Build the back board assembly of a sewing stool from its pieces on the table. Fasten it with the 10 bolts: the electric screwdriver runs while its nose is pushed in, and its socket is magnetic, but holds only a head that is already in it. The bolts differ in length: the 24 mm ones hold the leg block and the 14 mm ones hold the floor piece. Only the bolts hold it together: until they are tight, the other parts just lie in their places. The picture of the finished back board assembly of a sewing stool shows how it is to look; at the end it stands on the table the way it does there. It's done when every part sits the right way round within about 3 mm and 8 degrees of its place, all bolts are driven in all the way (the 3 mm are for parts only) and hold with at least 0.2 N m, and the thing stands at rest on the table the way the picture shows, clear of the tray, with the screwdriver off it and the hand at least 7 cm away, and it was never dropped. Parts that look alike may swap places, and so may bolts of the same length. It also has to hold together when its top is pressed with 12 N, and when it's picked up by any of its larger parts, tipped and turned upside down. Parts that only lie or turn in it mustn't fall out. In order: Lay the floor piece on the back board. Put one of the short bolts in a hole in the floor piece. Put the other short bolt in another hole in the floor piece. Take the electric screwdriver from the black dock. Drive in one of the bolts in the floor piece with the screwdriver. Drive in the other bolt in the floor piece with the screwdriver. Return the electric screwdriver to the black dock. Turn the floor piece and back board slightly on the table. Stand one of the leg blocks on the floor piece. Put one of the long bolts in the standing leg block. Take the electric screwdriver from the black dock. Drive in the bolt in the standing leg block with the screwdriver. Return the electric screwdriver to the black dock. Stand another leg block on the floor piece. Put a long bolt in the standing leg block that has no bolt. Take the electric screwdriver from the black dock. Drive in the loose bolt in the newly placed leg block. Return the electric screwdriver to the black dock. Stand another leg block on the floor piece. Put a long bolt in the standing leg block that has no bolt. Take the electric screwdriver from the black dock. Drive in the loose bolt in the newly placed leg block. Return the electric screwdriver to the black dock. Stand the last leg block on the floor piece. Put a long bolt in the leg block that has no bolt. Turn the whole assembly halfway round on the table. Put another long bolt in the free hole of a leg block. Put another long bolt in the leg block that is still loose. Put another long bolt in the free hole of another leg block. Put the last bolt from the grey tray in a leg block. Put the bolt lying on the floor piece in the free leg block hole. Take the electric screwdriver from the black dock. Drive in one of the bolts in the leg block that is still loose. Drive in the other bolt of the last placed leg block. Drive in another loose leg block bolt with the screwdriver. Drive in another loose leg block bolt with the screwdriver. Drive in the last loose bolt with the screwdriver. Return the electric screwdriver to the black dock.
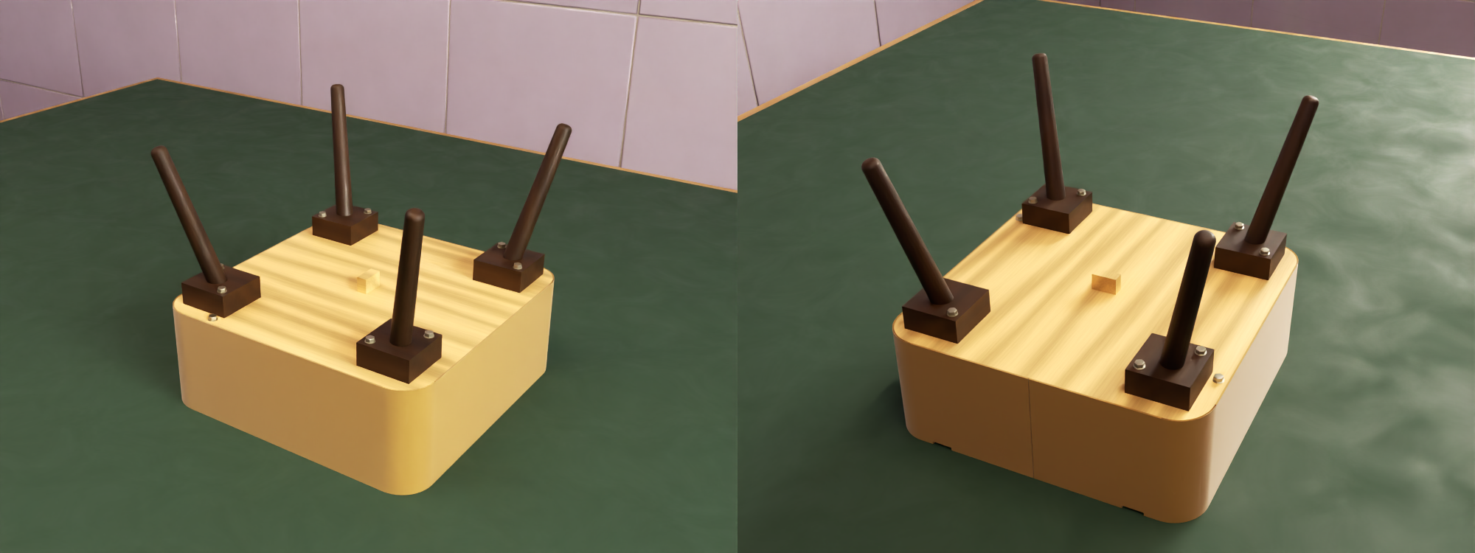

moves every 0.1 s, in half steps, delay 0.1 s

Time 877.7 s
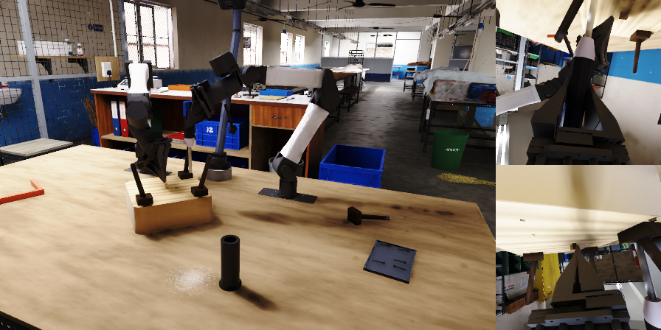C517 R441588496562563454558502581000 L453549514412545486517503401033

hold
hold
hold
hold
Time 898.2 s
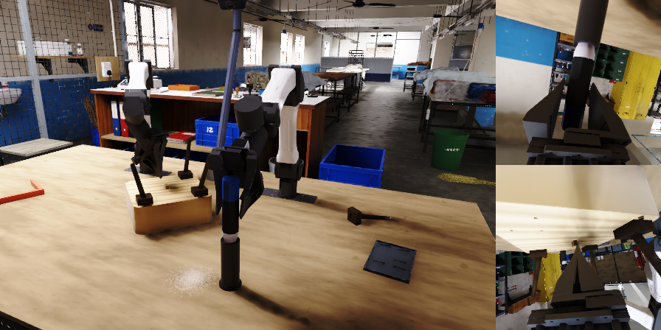C517 R437585498561564454560501580000 L491571402469542415594500465056

hold
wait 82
L503502501
L505496509
L505492520500500500500
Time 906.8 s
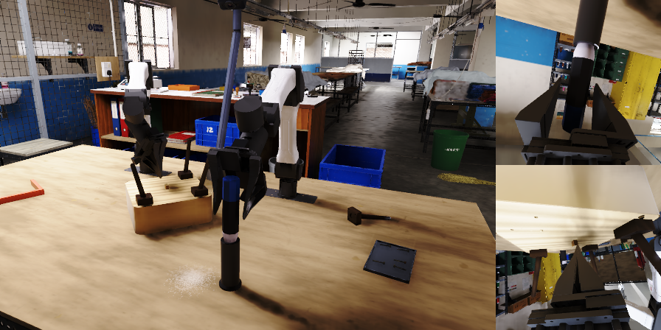C517 R437585498561564454560501580000 L492571402469542415594500466058

L509488526
L514486533
L513482542
L520484550500498500503
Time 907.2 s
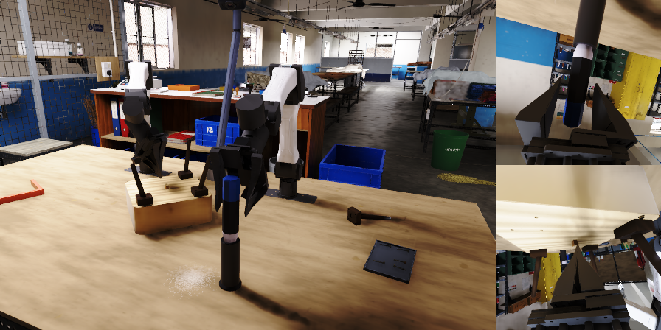C517 R437585498561564454560501580000 L493570406469543415594500465058

L528486554503498501500
L540492554507494502485
L555500548511490502500
L577504543518484504477
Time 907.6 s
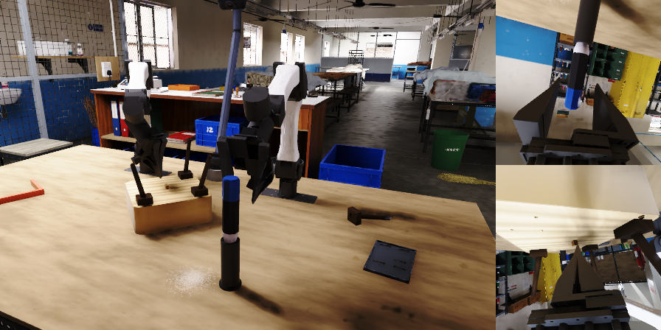C517 R437585498561564454560501580000 L497567414470543415594500466055

L595500534524476507500
L600496530527472510494
L597494529527472512500
L588492526523474511500
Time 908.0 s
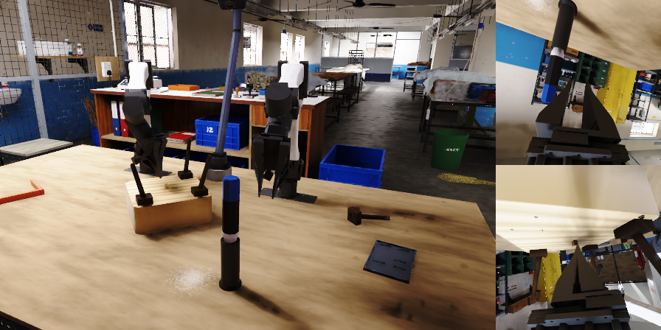C517 R437585498561564454560501580000 L513569420480554418598506480026

L574496523519478510500
L559500517514482510500
L550506514513484508500
L554512515515482507500
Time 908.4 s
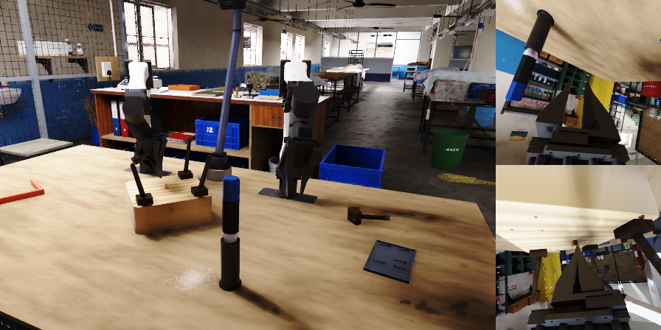C517 R437585498561564454560501580000 L528571425489565425599513497026

L570524518519478510500
L583532524522472515500
L590536532525470517500
L589534541526468519500
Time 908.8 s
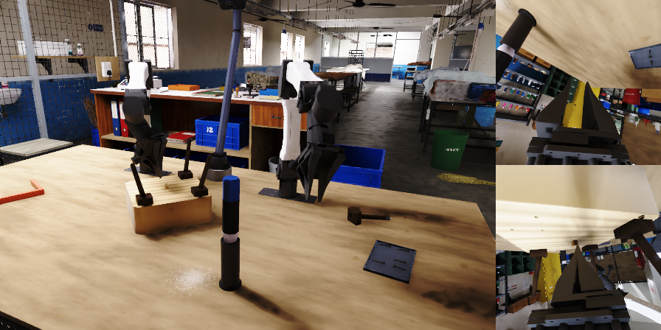C517 R437585498561564454560501580000 L542576429496574433597519515026

L582530547524468521500
L575526550523468522500
L569522550521468522500
L564520549518468521500
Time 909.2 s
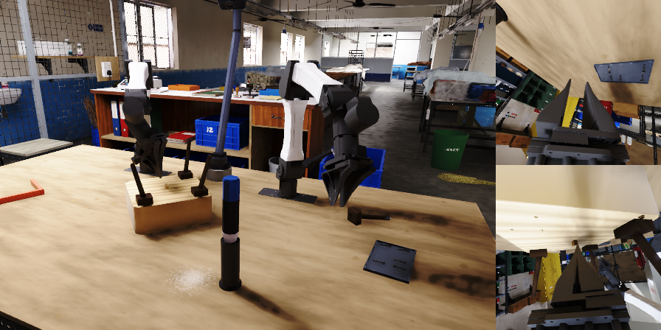C517 R437585498561564454560501580000 L558582439499583445589525537026

L562516550519468523500
L559514553517468524500
L555512553515468524500
L549510555515468524500
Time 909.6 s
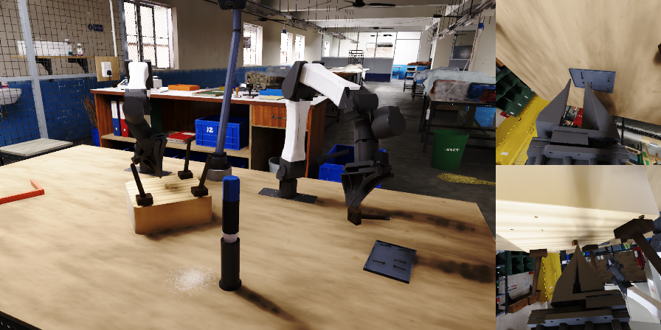C517 R437585498561564454560501580000 L568585447499589454578530555026

L545508554514466527500
L541506556512466528500
L535506556509468526500
L532504554509468526500
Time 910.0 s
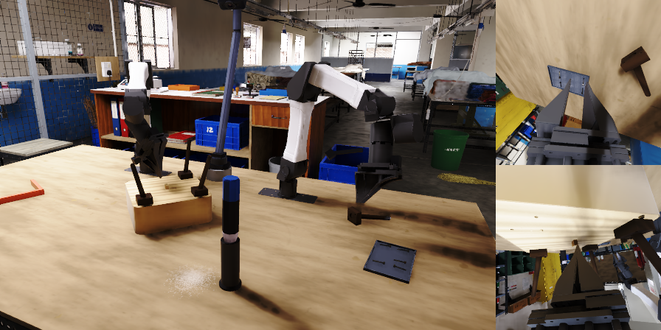C517 R437585498561564454560501580000 L578587460493592462557535575026

L531500553509466526500
L533502550508464529500
L532508544506464530500
L532516537506464530500
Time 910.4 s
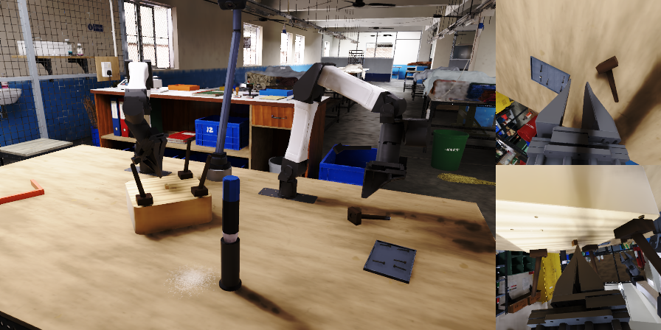C517 R437585498561564454560501580000 L583588470486593465534538586026

L529522528506466528500
L530526523505466526500
L530530523503466527500
L530532523503466527500
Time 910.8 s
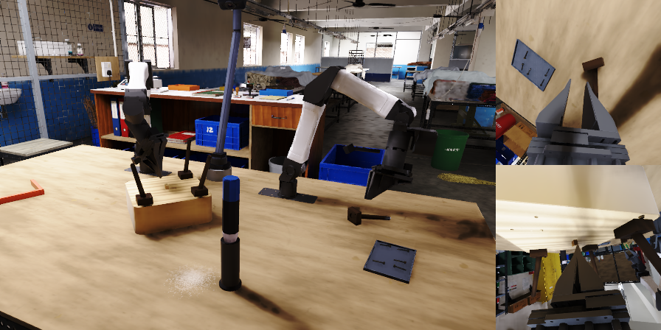C517 R437585498561564454560501580000 L588592475478591466511537592026

L527530522503468527500
L523526517504472522500
L519518512502478516500
L513512508500484513500
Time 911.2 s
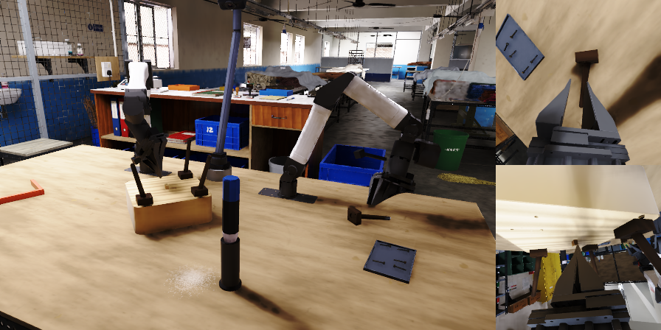C517 R437585498561564454560501580000 L593599480471588463486534593026

hold
hold
hold
hold
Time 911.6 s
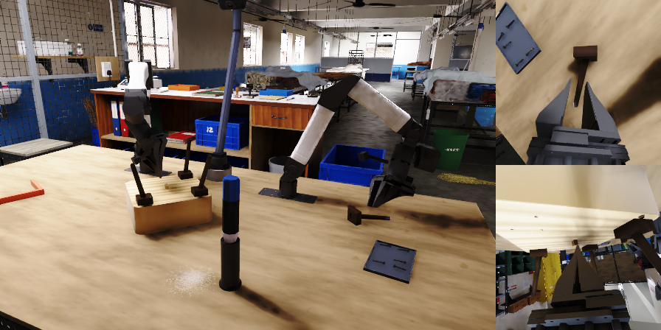C517 R437585498561564454560501580000 L594600481470588462481533592026

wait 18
L503500497
L499506496499498503500
L496514495499498503503
L495524493
L491530493499500504495
L491534493498500507500
L493534492
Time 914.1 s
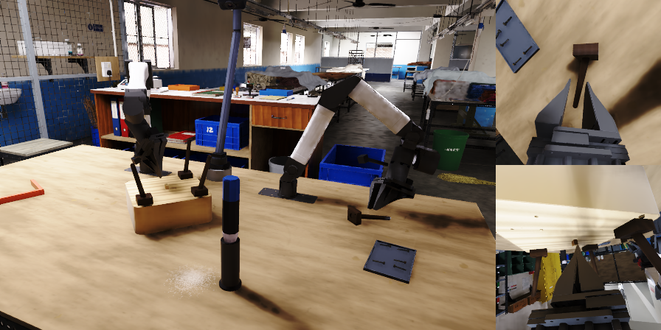C517 R437585498561564454560501580000 L594603481470588462481534592024

L494530494
L494522496
L494516496
L494514496
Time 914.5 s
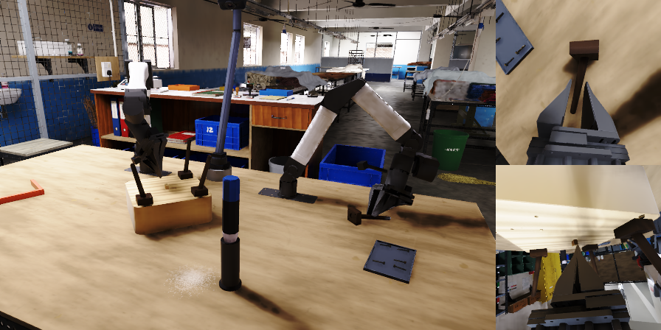C517 R437585498561564454560501580000 L593607480469587462481534592024

hold
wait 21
L494506496499500503476
hold
hold
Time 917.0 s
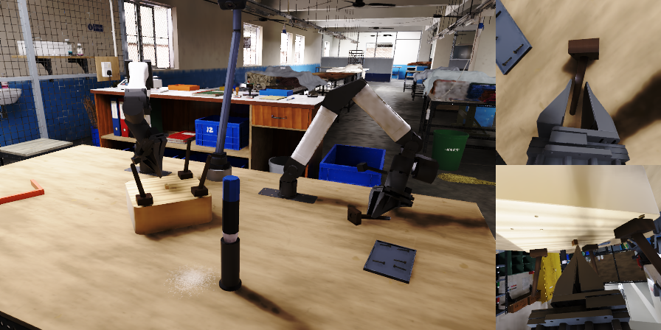C517 R437585498561564454560501580000 L593608480470587462481534592024

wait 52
L495504498
hold
hold
hold
hold
hold
hold
hold
hold
hold
hold
hold
hold
hold
hold
R501490502497498499514
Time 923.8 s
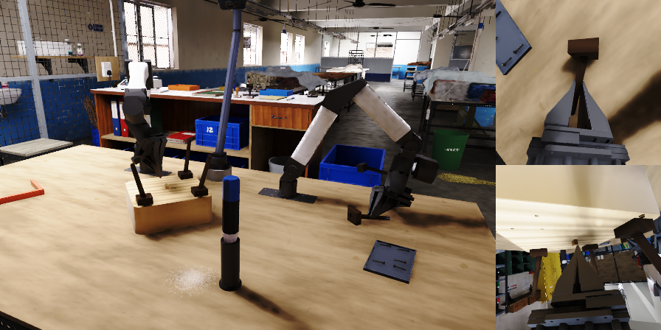C517 R437585498561564453560501580000 L593608480469587462481534592011

R492484494495500498508 L498490494498500501500
R478476486492502496522 L501474491497500499500
R458470477489506493500 L501458491
R439464471486508490527 L503444490496500495500
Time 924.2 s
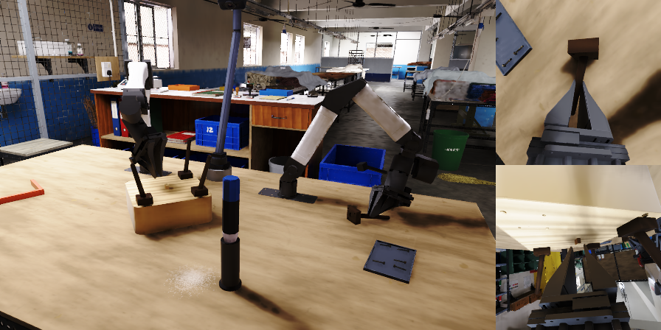C517 R434584497561563452561502579024 L593607480468587462481533592011

R418456467481510490500 L498436488497504492500
R403452466479512488520 L488432483499510490500
R399448472477514489500 L472428474497520486500
R398446477478514491509 L456424467497530484500
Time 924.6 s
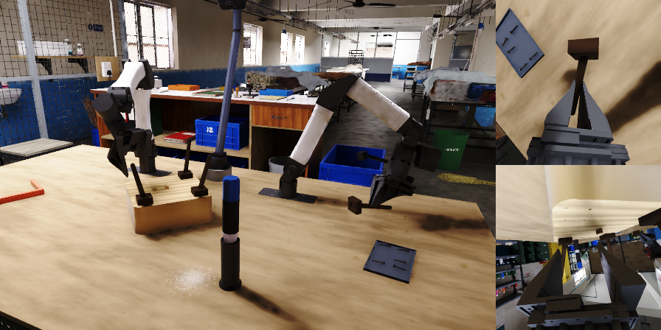C517 R418580492560555443567503574065 L591597478470588463486534593011

R401442484476514493500 L443420465495536480500
R399442489475514494500 L436418468495538479500
R402446499475514496500 L428418470493540479500
R410452502476512498500 L423418474493540479500
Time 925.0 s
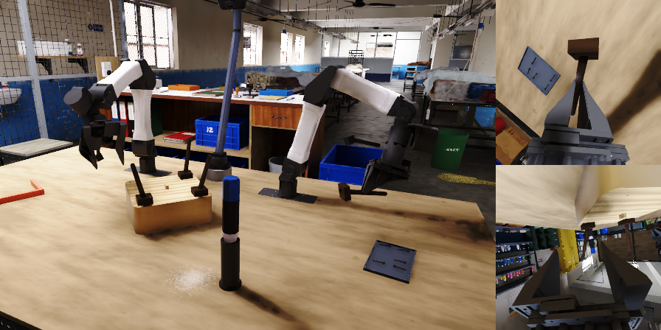C517 R397572490555544429576508565074 L579583471472590467514538592011

R429460504479508501500 L421422481493540479500
R450468503484506502500 L422428489491538480500
R471476502 L425436493491538482500
L428444489490538482500
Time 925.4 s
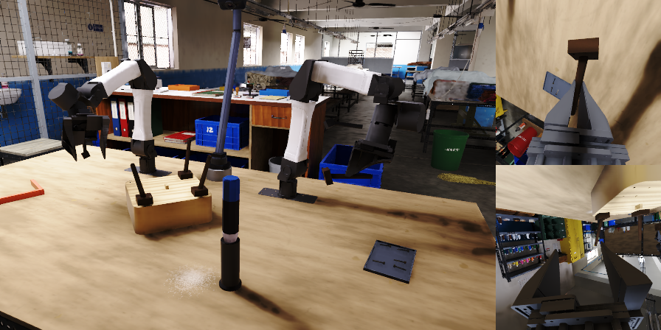C517 R387568491552539424579512560074 L566572468474591469537539585011

L438458473489540481500
L447472459489540481500
L450480450489542481500
L448484444489542481500
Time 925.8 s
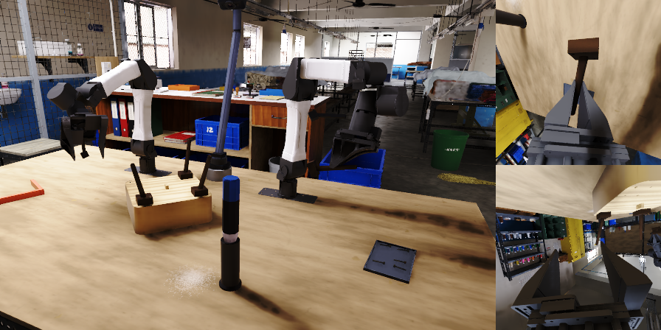C517 R386568491552539424579512560074 L553565461476592470563538568011

L443486442487542481500
L439488443488540483500
L436488446488538483500
L435486449486538484500
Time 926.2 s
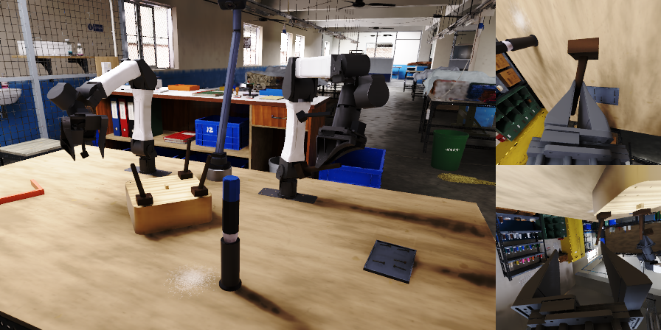C517 R386568491552539424579512560074 L543563452478593470580535549011

L427486449484538484500
L421486450483540487500
L411486453483540487500
L406486457481540488500
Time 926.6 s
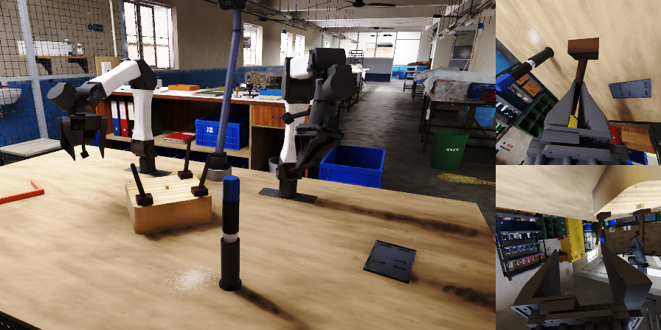C517 R386568491552539424579512560074 L527561443477591466593531522011

L397482462479540488500
L393480468480540490500
L389480475480538492500
L390482484480536492500
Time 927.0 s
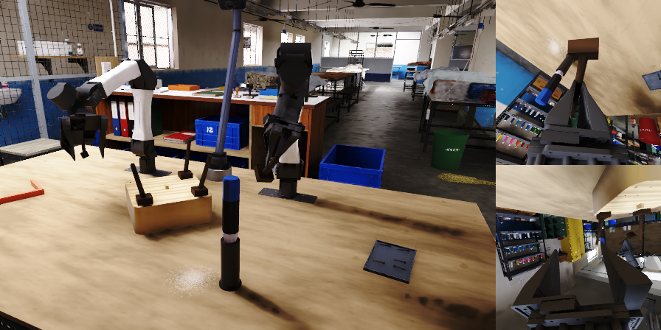C517 R386568491552539424579512560074 L510558438474589462596527498011

L387482491481536494500
L385480494479536495500
L384480501480534497500
L384480509480534497500
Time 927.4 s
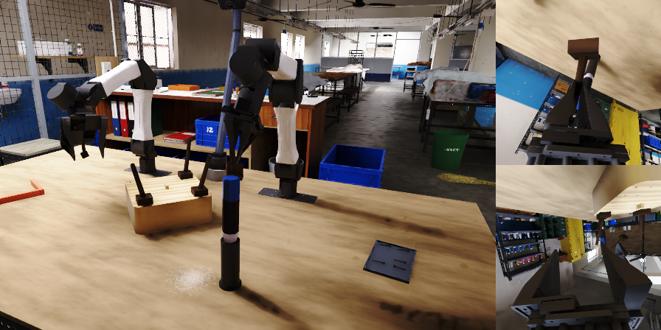C517 R386568491552539424579512560074 L487555438467585459593522470011

L382478520480534498500
L382476527478534499500
L388478531481532500500
L396480535482530502500
